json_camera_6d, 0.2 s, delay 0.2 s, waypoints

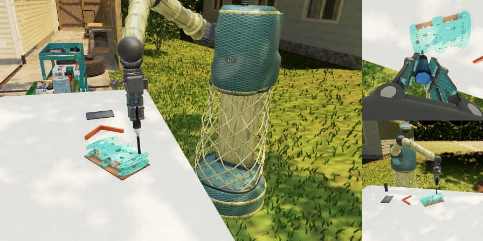R -166 -25 1009, 1 92 39, -36 -36 86, 26. Base. Camera 599, 3 -92 -40
{"arm": {"position": [-0.166, -0.025, 1.009], "rotation": [-0.934, 0.151, -0.324, -0.357, -0.364, 0.860], "gripper": 0.026}, "base": [0.000, 0.000, 0.000]}

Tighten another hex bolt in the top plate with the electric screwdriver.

{"arm": {"position": [-0.209, -0.023, 1.015], "rotation": [-0.906, 0.351, -0.237, -0.336, -0.255, 0.907], "gripper": 0.000}, "base": [0.000, 0.000, 0.000]}
